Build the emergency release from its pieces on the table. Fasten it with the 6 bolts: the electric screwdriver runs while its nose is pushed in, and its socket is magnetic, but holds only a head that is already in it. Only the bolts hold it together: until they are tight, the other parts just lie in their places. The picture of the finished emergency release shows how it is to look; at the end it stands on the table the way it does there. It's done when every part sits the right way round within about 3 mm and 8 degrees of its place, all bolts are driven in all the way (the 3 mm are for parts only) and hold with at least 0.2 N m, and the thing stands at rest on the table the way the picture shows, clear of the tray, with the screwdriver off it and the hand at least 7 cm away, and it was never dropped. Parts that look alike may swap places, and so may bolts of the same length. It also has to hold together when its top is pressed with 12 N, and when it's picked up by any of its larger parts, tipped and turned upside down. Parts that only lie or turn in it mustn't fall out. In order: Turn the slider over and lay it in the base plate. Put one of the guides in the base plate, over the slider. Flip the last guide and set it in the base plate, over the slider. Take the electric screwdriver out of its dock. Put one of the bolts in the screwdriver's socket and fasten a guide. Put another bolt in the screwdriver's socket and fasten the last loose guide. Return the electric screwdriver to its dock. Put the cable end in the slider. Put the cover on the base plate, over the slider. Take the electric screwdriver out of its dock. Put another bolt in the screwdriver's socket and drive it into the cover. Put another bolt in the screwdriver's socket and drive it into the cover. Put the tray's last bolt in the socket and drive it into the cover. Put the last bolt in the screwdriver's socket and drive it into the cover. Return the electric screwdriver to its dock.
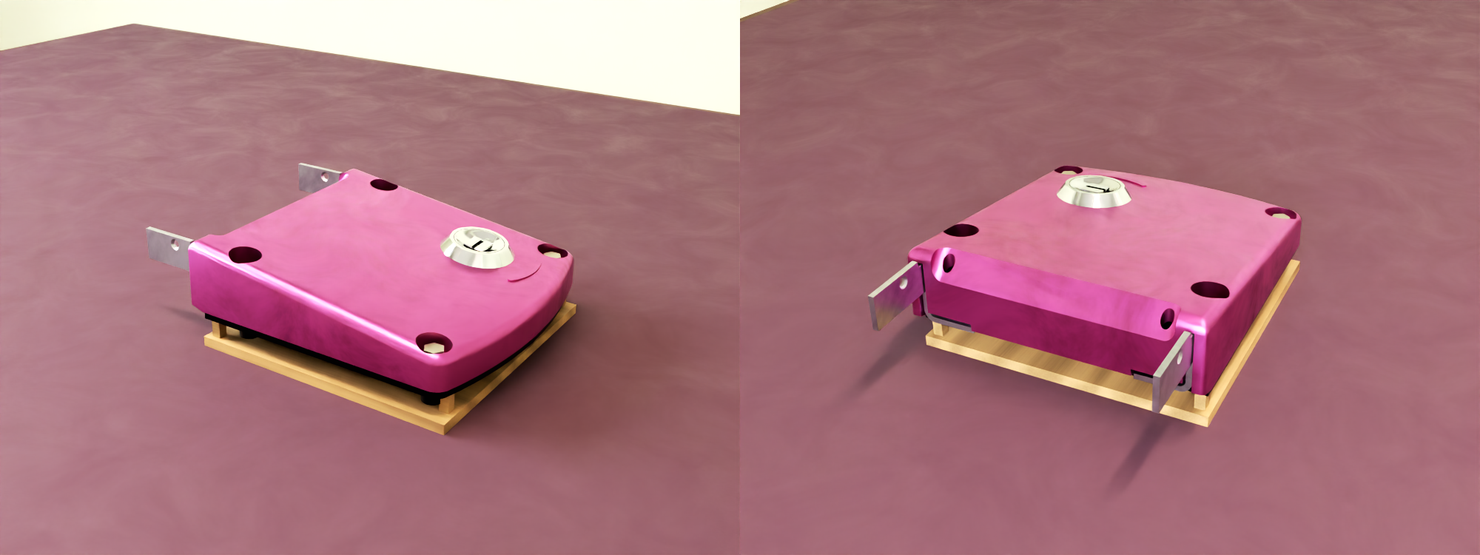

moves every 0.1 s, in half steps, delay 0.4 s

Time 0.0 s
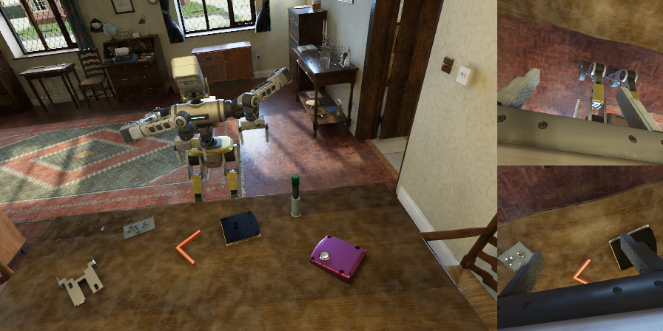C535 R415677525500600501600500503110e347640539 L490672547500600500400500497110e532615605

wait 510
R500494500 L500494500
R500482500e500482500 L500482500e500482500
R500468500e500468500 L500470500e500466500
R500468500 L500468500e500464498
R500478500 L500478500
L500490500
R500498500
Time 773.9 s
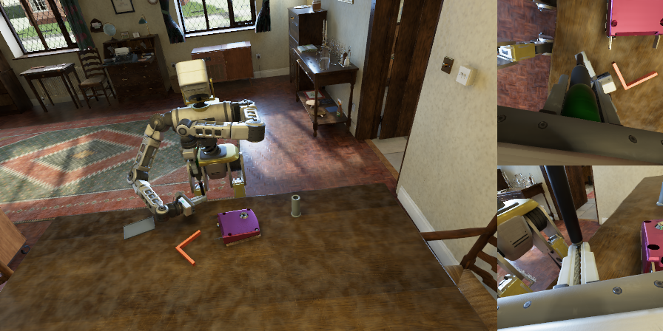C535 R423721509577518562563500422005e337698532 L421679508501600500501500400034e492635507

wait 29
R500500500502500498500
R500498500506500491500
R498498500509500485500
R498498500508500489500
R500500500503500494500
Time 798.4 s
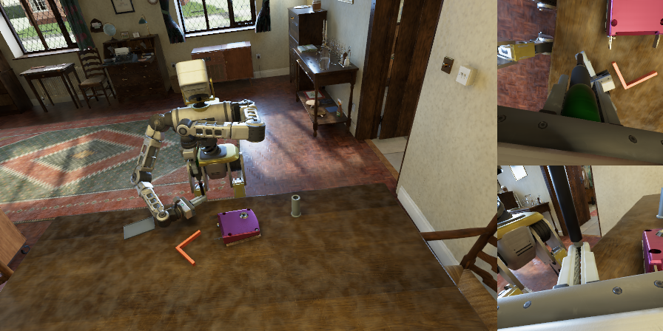C535 R422720509578502563563501422005e341701533 L421679508501600500501500400034e492635507

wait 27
R500498500
hold
R500498500
R500496502
hold
R498498500
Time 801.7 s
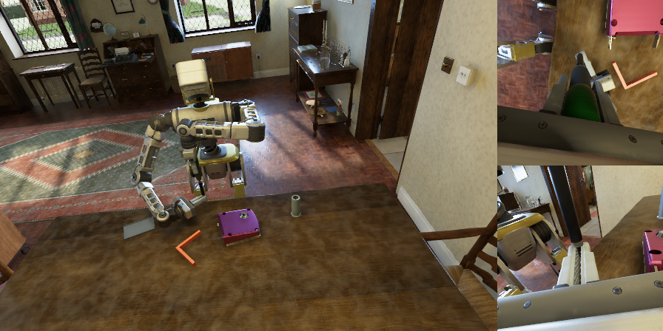C535 R423720509578502563563501422005e341701533 L421679508501600500501500400034e492635507

hold
R502498498
R504498501
hold
R502498502
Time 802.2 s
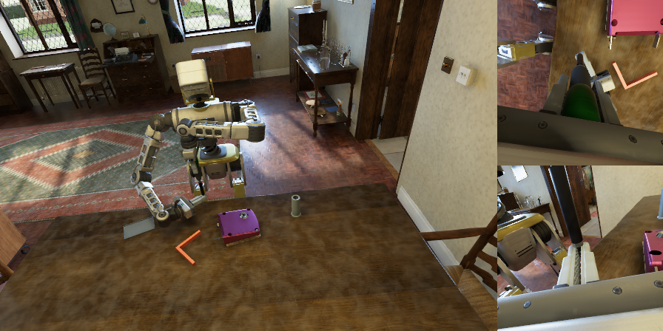C535 R422720509578502563563501422005e340701533 L421679508500600500501500400034e492635507

hold
R500498502
R498498502
R496498499
hold
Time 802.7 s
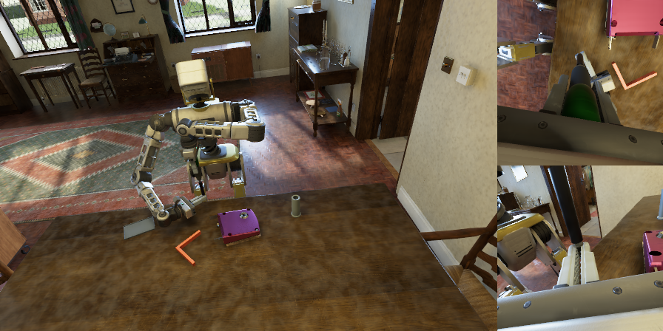C535 R423720509578503563563501422005e341701533 L421679508501600500501500400034e492635507

hold
R500498498
hold
R502498500
R502496500
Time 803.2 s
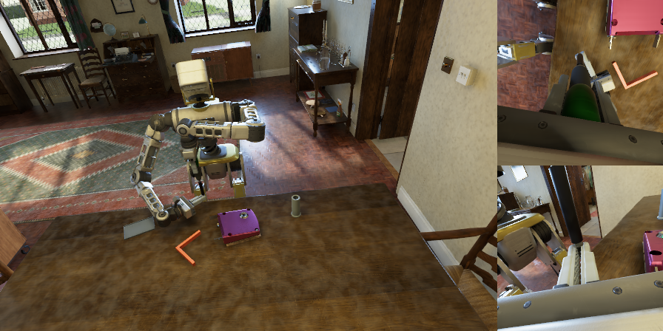C535 R422720509578503563563501422005e340701533 L421679508500600500501500400034e492635507

R502494500
R500492500
R498492500
R498492500
hold
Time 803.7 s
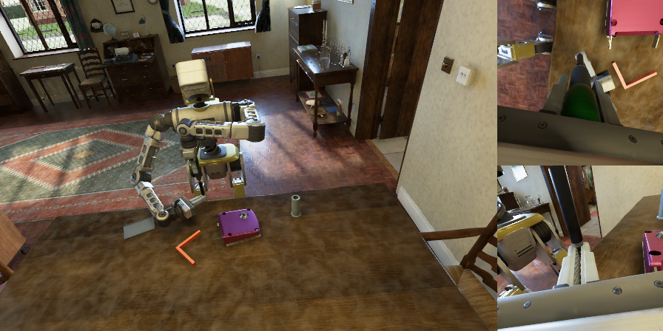C535 R423720509578503563563501422005e340701533 L421679508501600500501500400034e492635507

R500494500
hold
hold
hold
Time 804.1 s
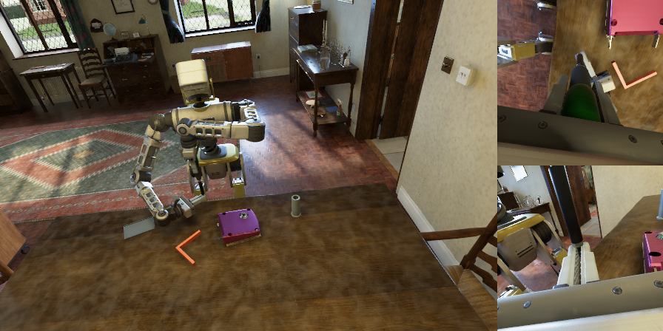C535 R422719509578503563563501422005e340701533 L421679508500600500501500400034e492635507

hold
hold
hold
hold
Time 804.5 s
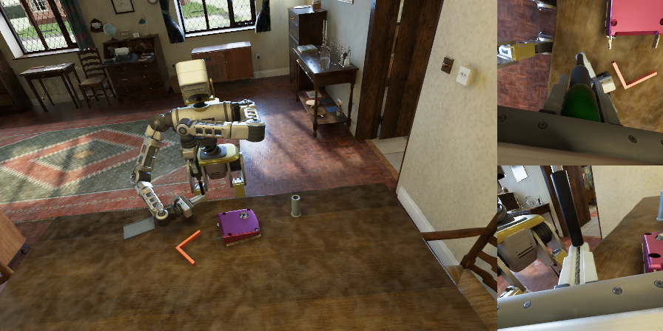C535 R422718509578503563563501422004e340700533 L421679508501600500501500400034e492635507

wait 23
R502502500500500500514
R502502500500500500512
hold
hold
hold
hold
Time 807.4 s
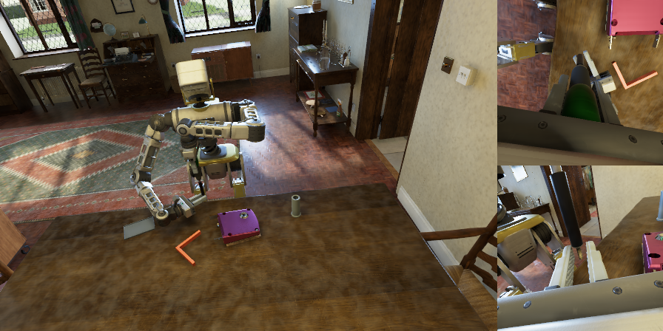C535 R423718509578503563563500422018e340701533 L421679508501600500501500400034e492635507

R500502500
hold
hold
hold
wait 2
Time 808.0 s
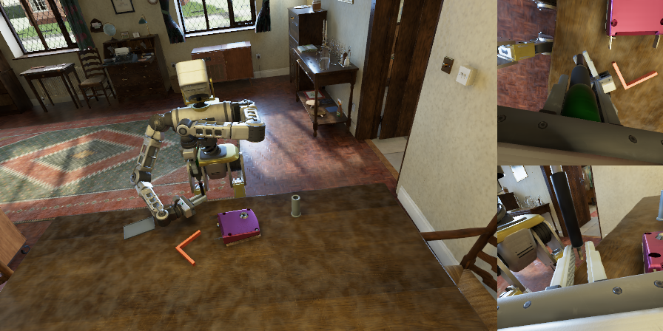C535 R423719509578503563563501422017e340701533 L421679508501600500501500400034e492635507

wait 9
R498500500 L500496500
R487500492 L502488500
R475500481 L510482500
R463498467 L536492492
R454498459 L564506485
R462498465 L582516484
R474498477 L588518487
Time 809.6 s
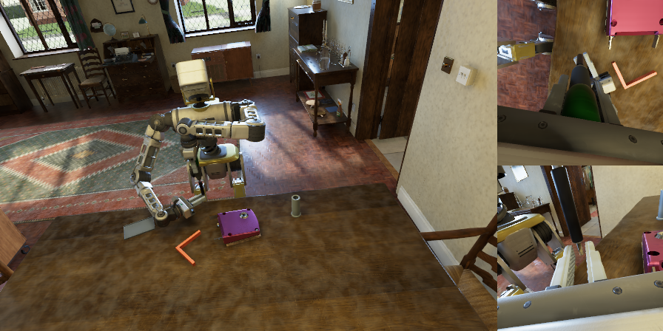C535 R421719508578503563563501422017e340700532 L422678508501600500501500400034e492634507

R486498489 L590518486
L591516480
L593516480
L593514482
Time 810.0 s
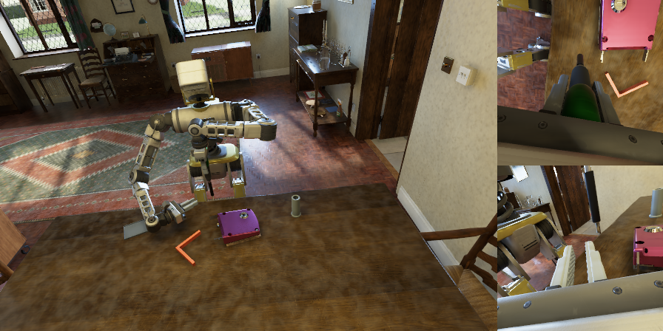C535 R412719500578503563563500422017e339698529 L436680506500600500501500400034e504636509

L593514482
L588516483
L573522487
L557526490
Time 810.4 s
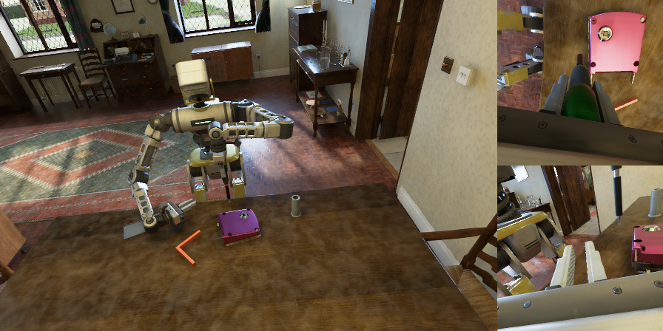C535 R411718500578503563563500422017e339697528 L458684501500600500501500400034e527641520

L532526493
L509524495
L498514498
hold
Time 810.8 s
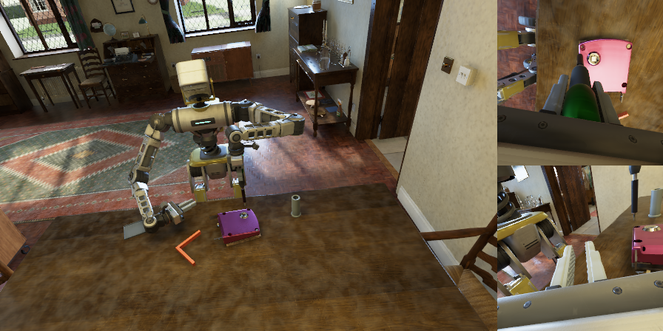C535 R411718500578503563563500422017e339697528 L473688498500600500501500400034e536644528

hold
hold
hold
hold
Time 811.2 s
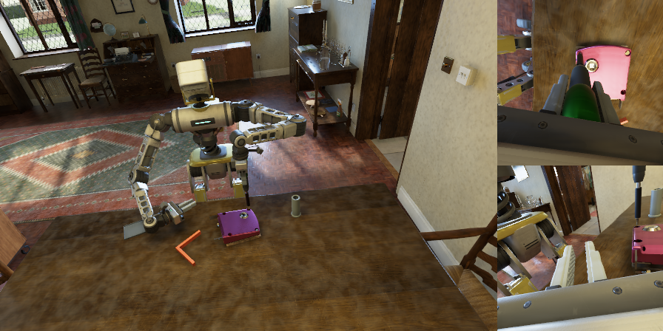C535 R411718500578503563563500422017e339697528 L476693497501600500501500400034e539646531

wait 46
L500502502
L500512502
L498518502
L498516500
L498510500
hold
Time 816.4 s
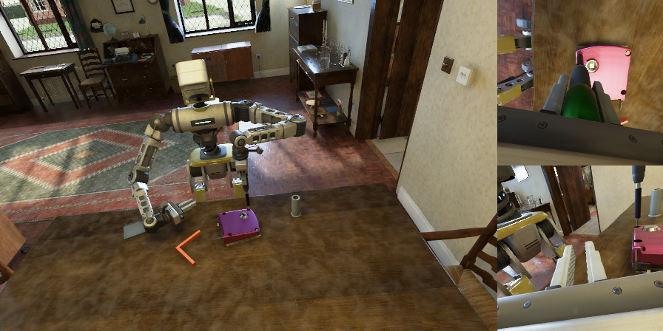C535 R411718500578503563563500422017e339697528 L475694498501600500501500400034e539647531

L498502500
L498502498
L500504498
L500504500
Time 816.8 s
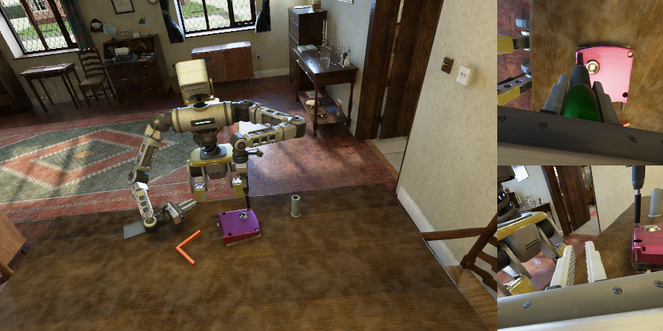C535 R411718500578503563563500422017e339697528 L475697498501600500501500400034e539648531

L500508500
L500510500
L500510500
hold
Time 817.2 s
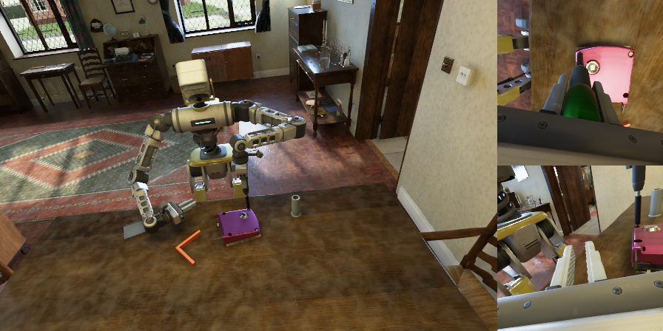C535 R411718500578503563563500422017e339697528 L475698497501600500501500400034e538649531

hold
L498498500
hold
L500500500
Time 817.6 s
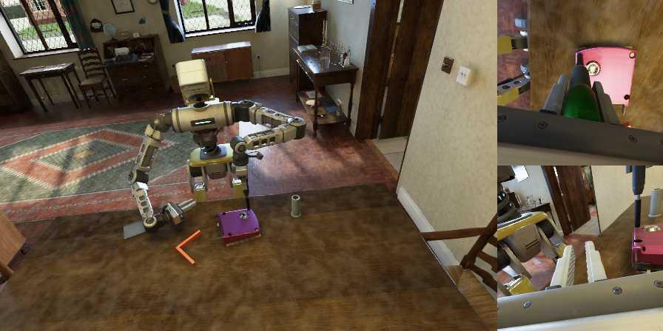C535 R411718500578503563563500422017e339697528 L475700497501600500501500400034e538650531

L500504500
L500510500
L500514500
L500516500
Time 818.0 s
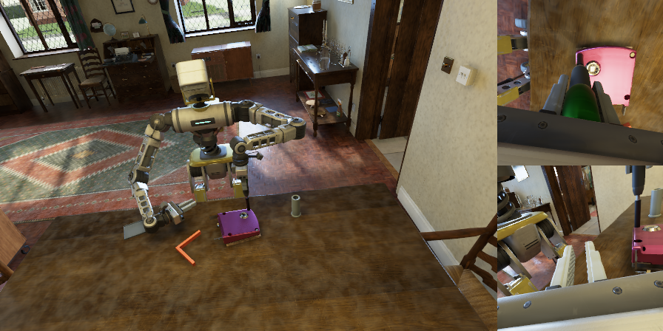C535 R411718500578503563563500422017e339697528 L475700497501600500501500400034e538650531

L500514500
hold
hold
L500514498
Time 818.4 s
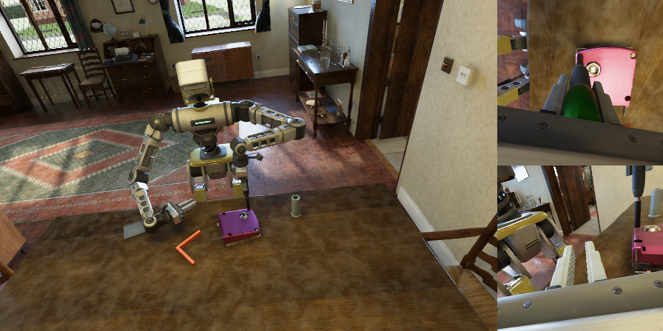C535 R411718500578503563563500422017e339697528 L475702497501600500501500400034e538650531

hold
hold
L502514500
hold
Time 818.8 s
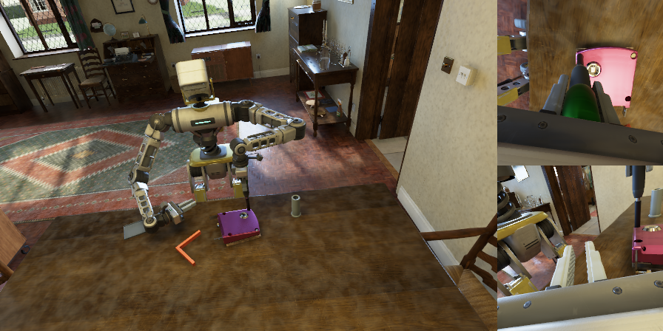C535 R411718500578503563563500422017e340697528 L475702497501600500501500400034e538651531

hold
hold
L500514500
hold
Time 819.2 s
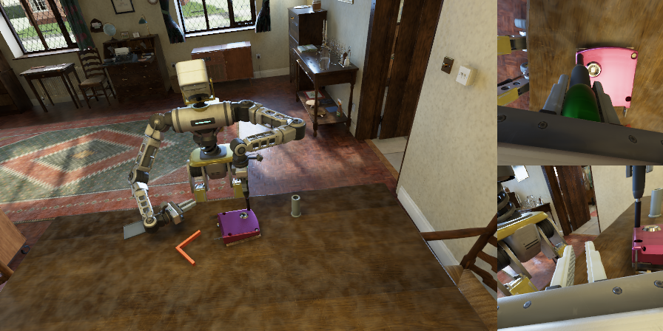C535 R411718500578503563563500422017e340697528 L475702497501600500501500400034e538651531

hold
hold
L502512500
L502512500
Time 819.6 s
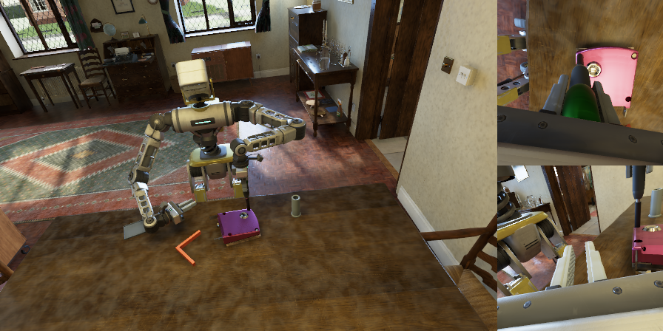C535 R411718500578503563563500422017e340697528 L475703497501600500501500400034e538651531

hold
L500512498
hold
L502512500
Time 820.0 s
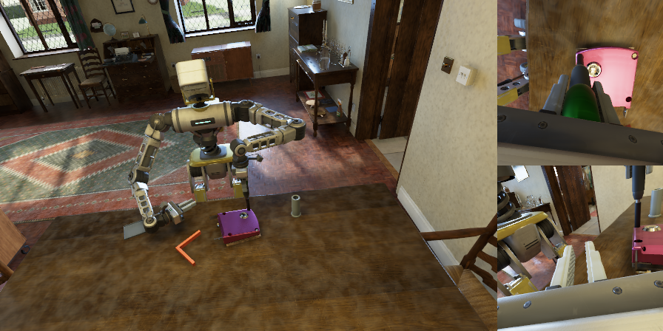C535 R411718500578503563563500422017e339697528 L475703497501600500501500400034e538651531

L502514500
hold
hold
hold
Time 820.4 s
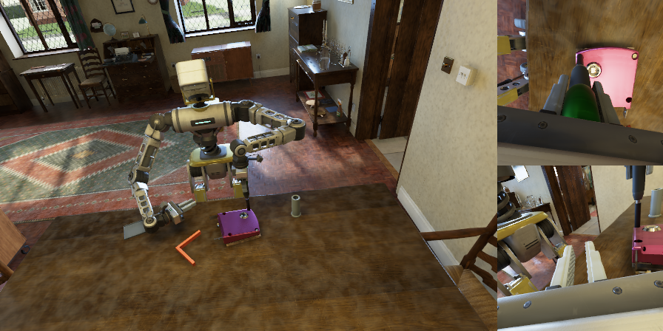C535 R411718500578503563563500422017e339697528 L475703497501600500502500400034e538651531

hold
hold
hold
hold
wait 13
